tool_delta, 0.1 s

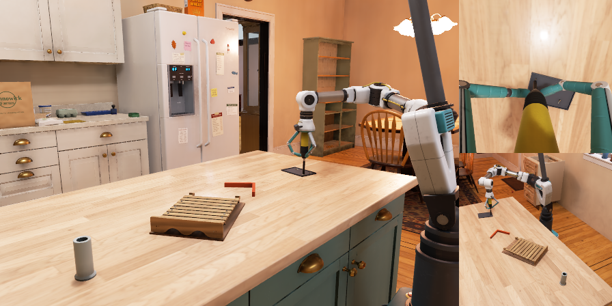R 349 377 1636, -2 100 1, -31 -1 95, 20, tips 0 -17 166, 15 7 166, -13 7 166. Base. Camera 446, 0 20 98, 100 1 0

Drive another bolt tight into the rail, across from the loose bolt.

R500500500500500490486t500523484i473482476m519488485
